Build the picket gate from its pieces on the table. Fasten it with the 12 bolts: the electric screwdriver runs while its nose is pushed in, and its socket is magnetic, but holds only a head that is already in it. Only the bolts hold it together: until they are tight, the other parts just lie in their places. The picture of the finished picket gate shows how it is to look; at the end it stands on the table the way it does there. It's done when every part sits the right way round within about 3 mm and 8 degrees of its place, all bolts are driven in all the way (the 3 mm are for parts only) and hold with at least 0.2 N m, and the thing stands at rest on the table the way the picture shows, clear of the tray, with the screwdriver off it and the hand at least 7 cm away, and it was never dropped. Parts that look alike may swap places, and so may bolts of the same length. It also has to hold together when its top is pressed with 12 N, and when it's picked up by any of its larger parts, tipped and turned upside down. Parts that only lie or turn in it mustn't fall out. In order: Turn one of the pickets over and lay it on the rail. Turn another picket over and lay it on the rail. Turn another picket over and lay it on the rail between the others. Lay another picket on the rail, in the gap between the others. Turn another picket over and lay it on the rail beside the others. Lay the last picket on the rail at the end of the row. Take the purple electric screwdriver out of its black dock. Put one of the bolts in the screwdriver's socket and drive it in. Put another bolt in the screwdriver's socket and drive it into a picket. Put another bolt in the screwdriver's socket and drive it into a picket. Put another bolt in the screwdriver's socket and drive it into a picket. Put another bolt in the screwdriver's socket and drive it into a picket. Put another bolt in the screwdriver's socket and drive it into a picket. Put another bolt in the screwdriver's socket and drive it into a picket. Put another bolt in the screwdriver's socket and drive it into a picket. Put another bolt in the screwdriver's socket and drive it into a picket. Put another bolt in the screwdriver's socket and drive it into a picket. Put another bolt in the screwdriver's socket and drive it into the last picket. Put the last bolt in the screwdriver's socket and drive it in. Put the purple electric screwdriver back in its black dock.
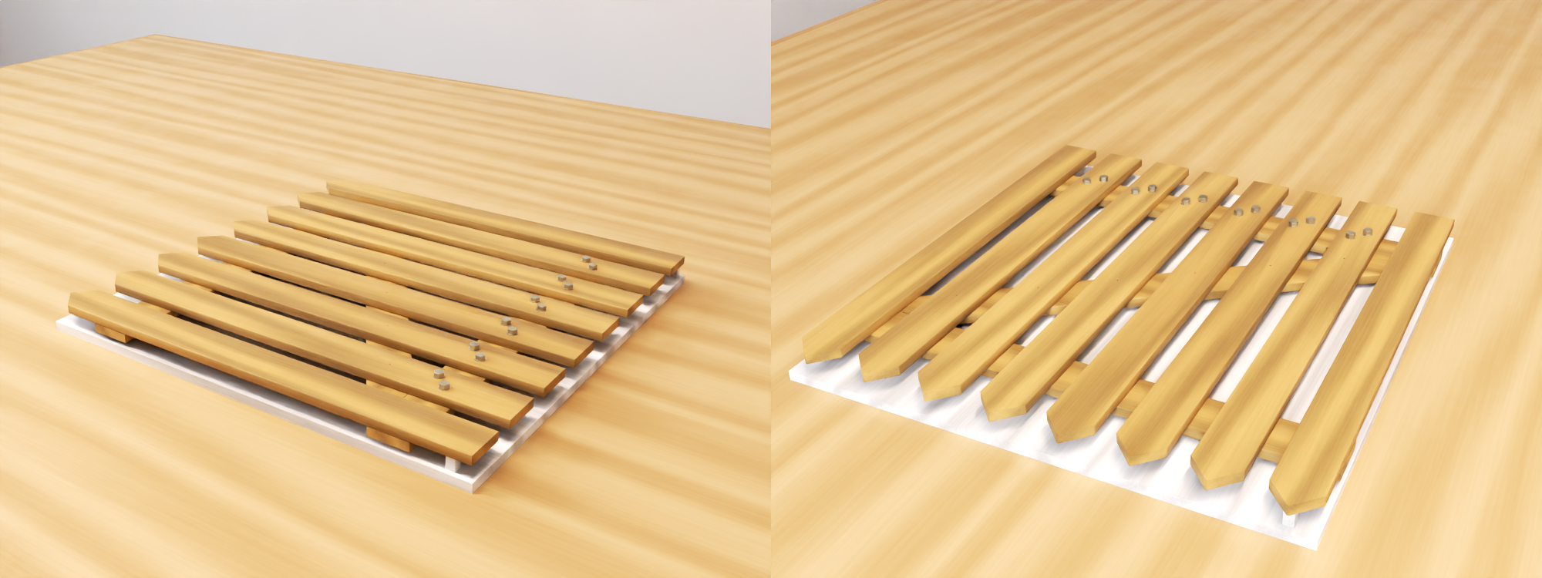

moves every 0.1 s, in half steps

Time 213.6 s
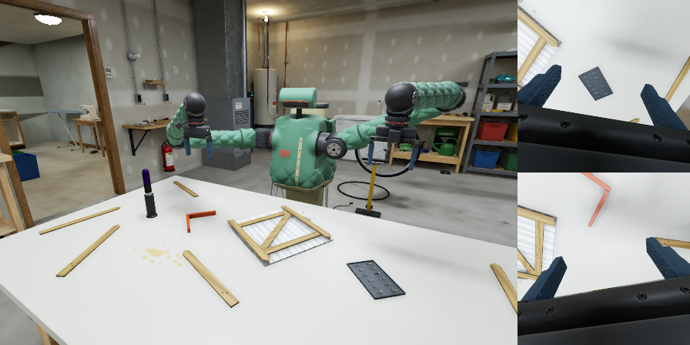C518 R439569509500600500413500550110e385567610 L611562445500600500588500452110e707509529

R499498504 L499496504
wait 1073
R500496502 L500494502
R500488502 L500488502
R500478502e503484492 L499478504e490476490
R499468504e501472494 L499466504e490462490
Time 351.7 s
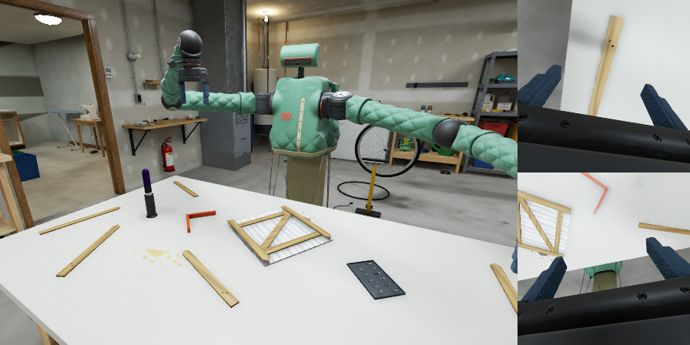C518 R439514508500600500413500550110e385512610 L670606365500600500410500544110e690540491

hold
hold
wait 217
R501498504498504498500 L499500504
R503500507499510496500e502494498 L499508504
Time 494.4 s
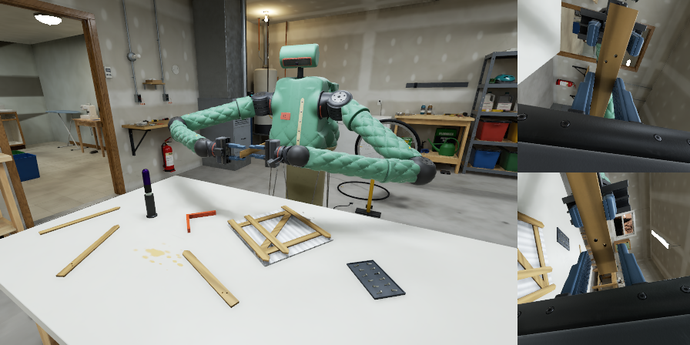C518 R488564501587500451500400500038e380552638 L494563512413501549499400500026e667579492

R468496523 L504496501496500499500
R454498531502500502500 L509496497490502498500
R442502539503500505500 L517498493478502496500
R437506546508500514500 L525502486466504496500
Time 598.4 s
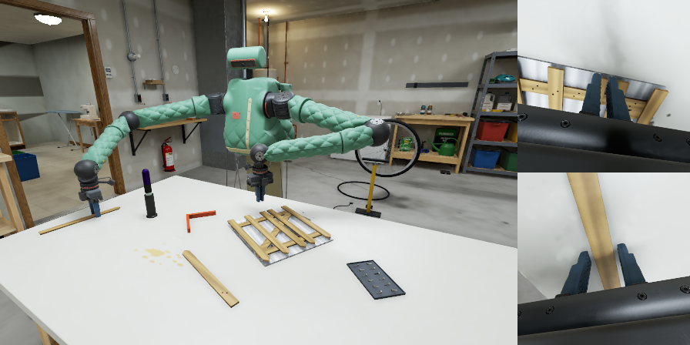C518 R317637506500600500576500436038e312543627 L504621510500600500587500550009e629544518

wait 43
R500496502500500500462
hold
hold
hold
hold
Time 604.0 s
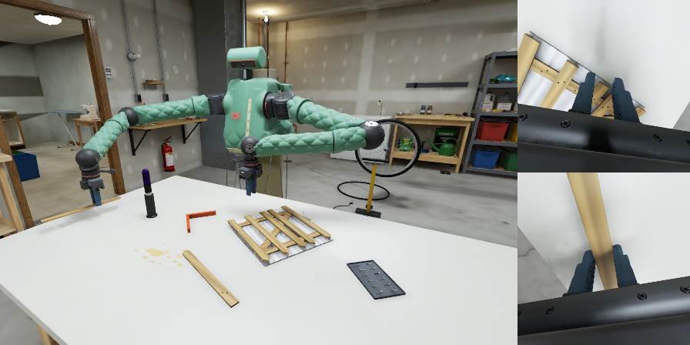C518 R317625514500600500581500441026e308537636 L493612510500600500554500584024e619546510

R500464595500476500500 L446456505500438500500e437512463
R501466600500474500500 L446458507500436500511
R505468600500472498500 L446456505500436500500
R512470604502472498500 L446460505500438500500
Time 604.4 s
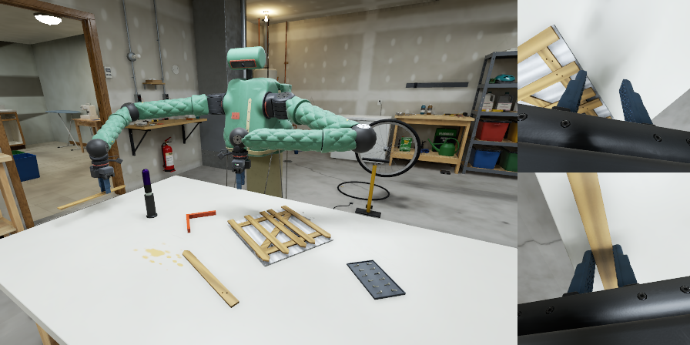C518 R317618534500600499590500457026e302531656 L481603511500600500510500599046e608548504

R521472601502472500500 L445460503500438500500
R528474598500474500500 L447460503500438500500
R536474596500474498500 L445462503500436500500
R546476587502474498500e499488563 L445462503500438500500
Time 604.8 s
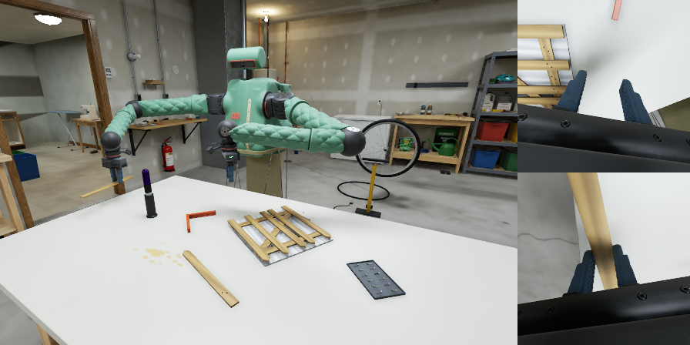C518 R322613554500600499597500476026e300529676 L469595511500600500465500594046e595550498

R558476577502472500500 L445464503500436500500
R568474565500472500500 L445468503500438500500
R580474553500474500500 L442472504500438500500
R590470534500474498500 L440466504500438500500
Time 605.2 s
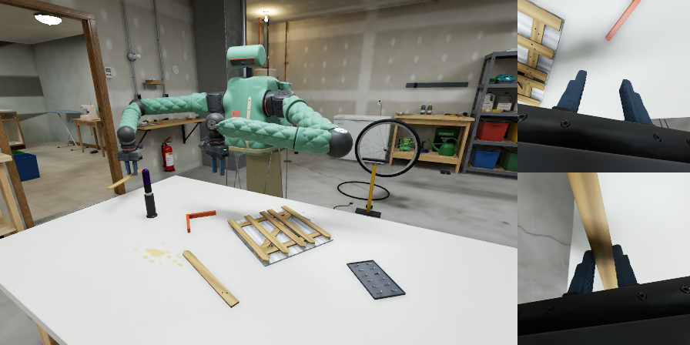C518 R336608568500600499600500496026e301527687 L456588511500600500427500568046e580551493

R595474517502474498500e497494471 L442472504500438500500
R601474505502472500500 L440474504500436502500e424506481
R603476492500472500500 L441474502500438500500e428488481
R602476483500474500500 L442472504500440500500e432460480
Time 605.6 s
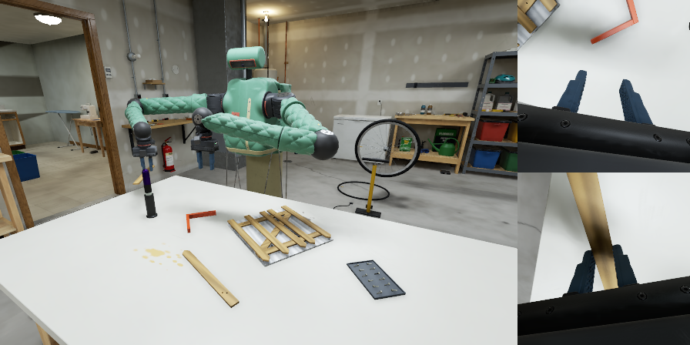C518 R356603570500600500599500516026e300525681 L443582511500600500404500528046e565550489

R599486477500474500500 L444478506500440500500
R599490469500474498500 L442478504498438502500
R600492461500474498500 L438480503500438500500e430488492
R597496456500474500500 L440484504500440500500e433460488
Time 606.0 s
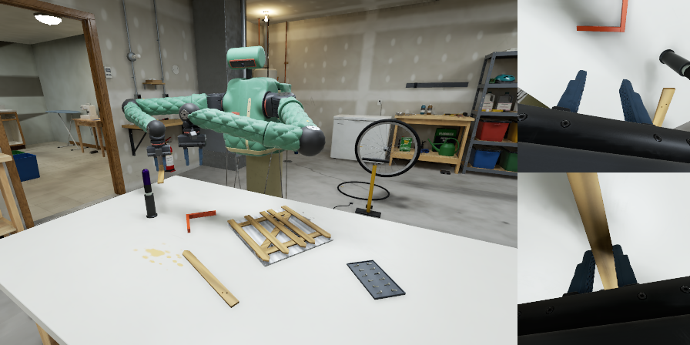C518 R376602563500600501594500534026e301526662 L430579512500600500401500483046e552546486

R586492460498476500500 L449488503500448500500
R575484466498480500500e517500414 L457494505500456502500
R557472475500484500500 L469502505500466502500e463506502
R537472486500490500500e512492455 L483512503500480502500
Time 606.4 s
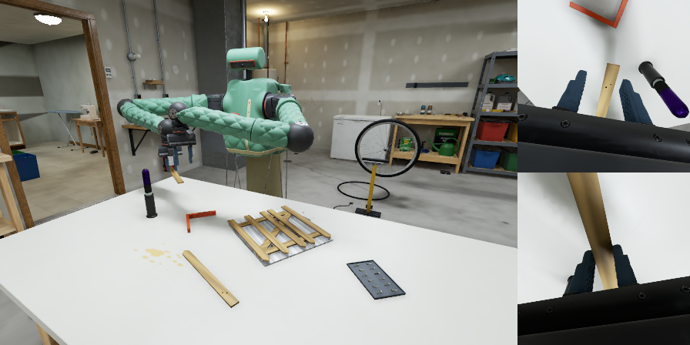C518 R392599556500600500587500549026e305525644 L421578512500600500412500452046e542542485

R519474493 L493518503498490502500
R508484499 L500528502
R502484498 L500522500500500500500
R502494500 L502524500
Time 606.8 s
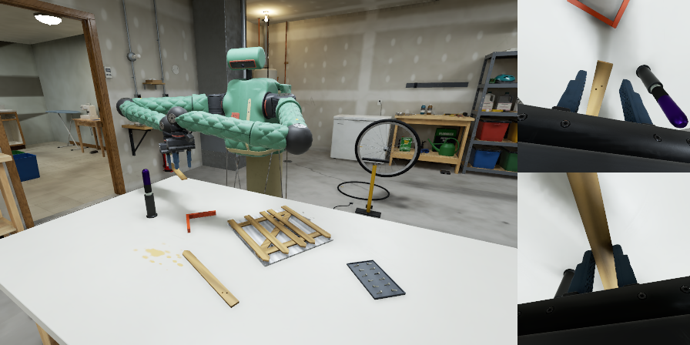C518 R394595555500600500587500550026e305524642 L419583512500600499415500448046e541545485

L504516501
L504508501
L502502500
hold
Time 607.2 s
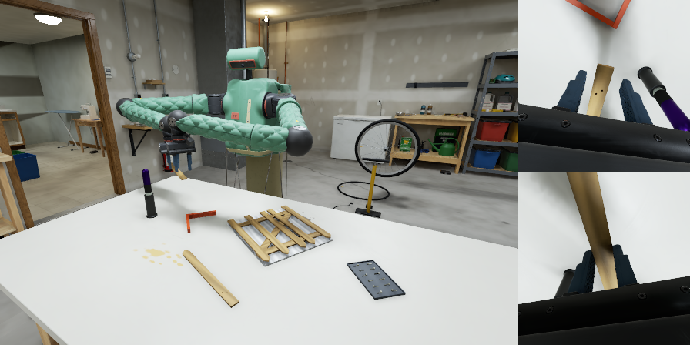C518 R394596555500600500587500550026e305524642 L419586512500600499415500448046e541546486

hold
hold
hold
hold
hold
L504498503
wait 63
L502498500
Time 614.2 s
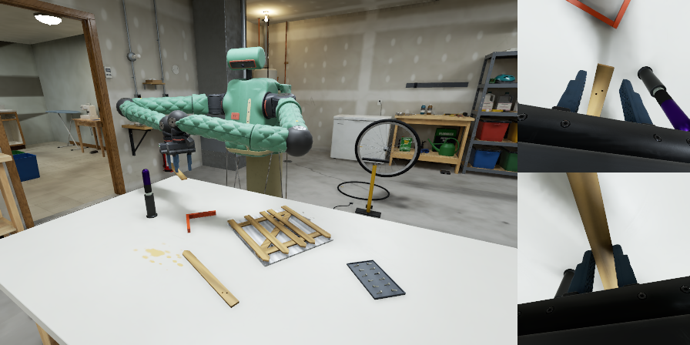C518 R394596555500600500587500550026e305524642 L419586512500600499415500448046e541546486

L502502500
L502508500
L502516500
L502522500502502502500
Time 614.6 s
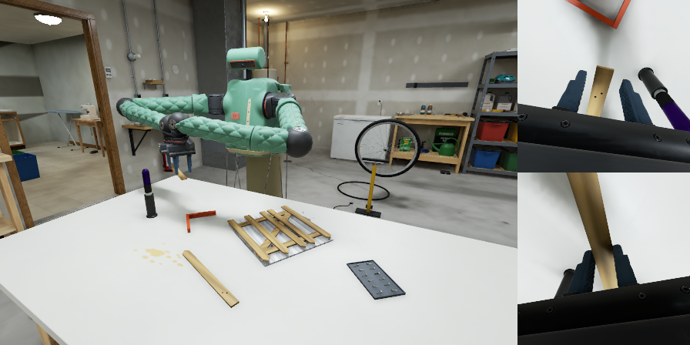C518 R394596555500600500587500550026e305524642 L419589512500600500415500448046e541548486

L502526500
L502528500
L502524500
L502516502
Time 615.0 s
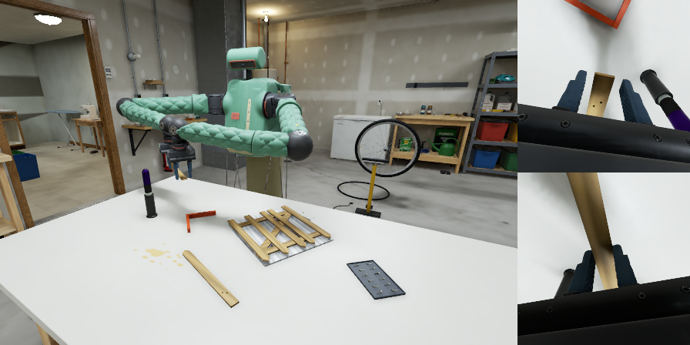C518 R394596555500600500587500550026e305524642 L419595512499600500414500449046e542551486

L502508502e498502502
L502504500
hold
hold
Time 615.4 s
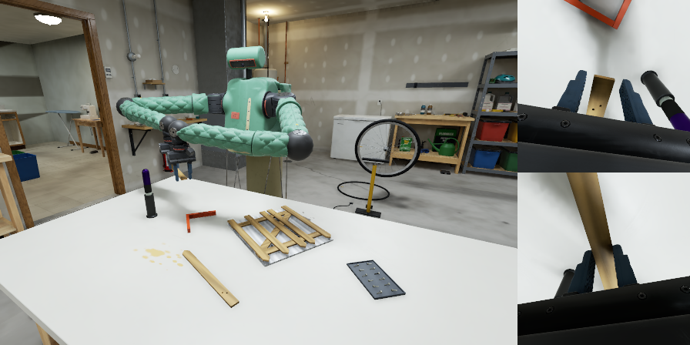C518 R394596555500600500587500550026e305523642 L419596512499600500414499449046e542551487

L504496503500500500460
L504496503500500500460
L502498500500500500460
L502498500500500502460
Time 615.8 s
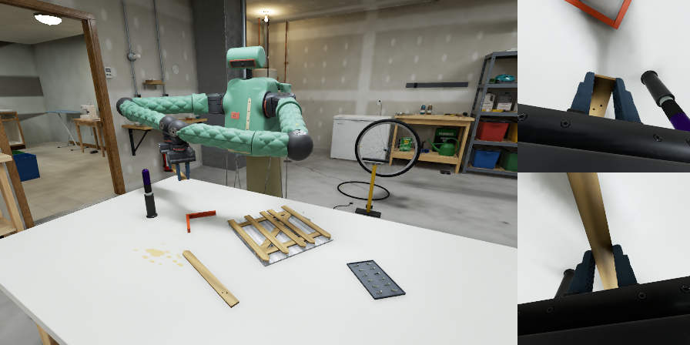C518 R394596555500600500587500550026e305523642 L419596512499600500414500449026e542551487

L502498500500500502490
L504496501500500500490
L502496500500500500490
R502498500500498500500
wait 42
R504496503500500500514
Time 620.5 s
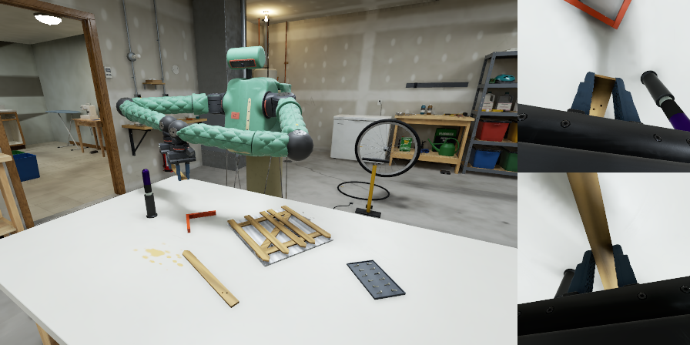C518 R394596555500600500587500550026e305523642 L419596512499600500414499449026e542551487

R504496503500500500512
hold
R502498500 L504498501
R502496500
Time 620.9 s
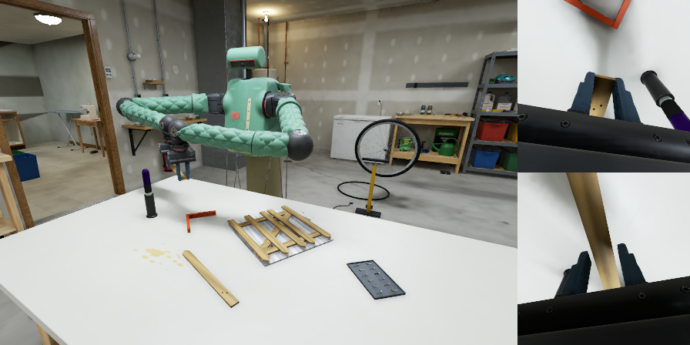C518 R394596555500600500587500550038e305523642 L419596512499600500414499449026e543551487

R502490500
R502480500
R502466500 L506496501500504500500
R502450500 L510498502500508500500
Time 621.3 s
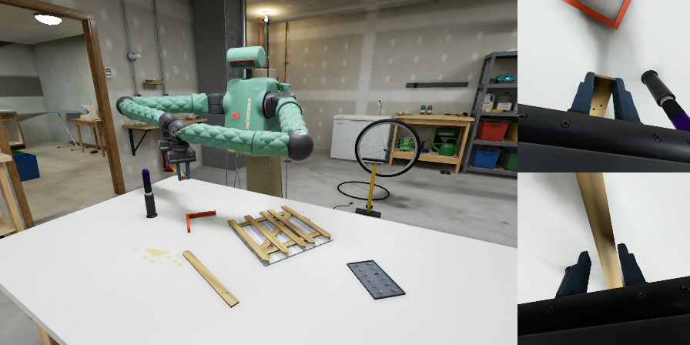C518 R394591555500600500587500550038e305522642 L419596512499600500413499450026e543551487

R497442504 L520498499500518500500
R488440508 L531498497500530500500
R471454513 L543498495500544502500
R454472520 L554498495500554502500
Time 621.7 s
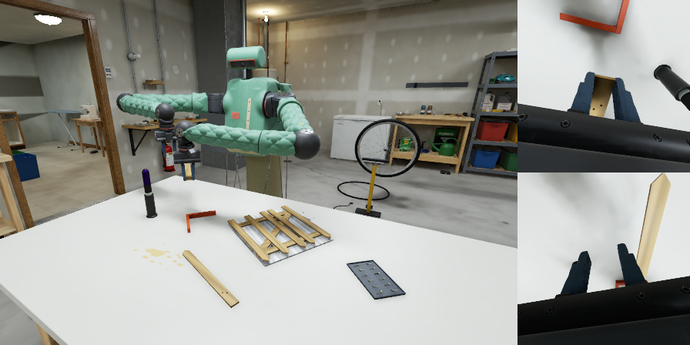C518 R389580556500600500587500550038e304517647 L426597511499600500403499475026e549550487

R434494527e487500563 L558500494500560500500
R420510531 L560502494500564500500
R413524534 L560504494500564500500
R413536534 L560510494500564500500
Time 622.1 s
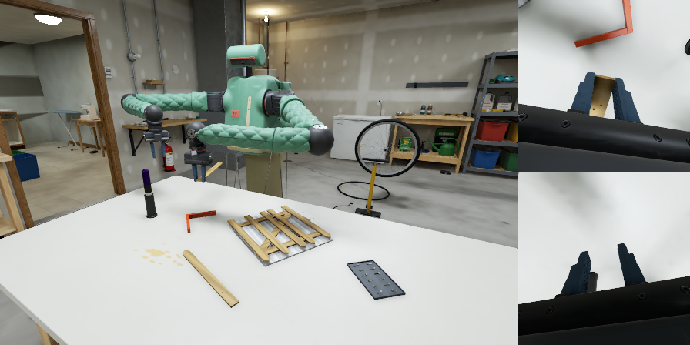C518 R372584563500600500587500550038e301518665 L438598510499600500402499521026e562546488

R418538530 L556506492500562500500
R419546533 L560510492500564500500
R428546530 L560512492500564500500
R439540526 L560514492500564500500
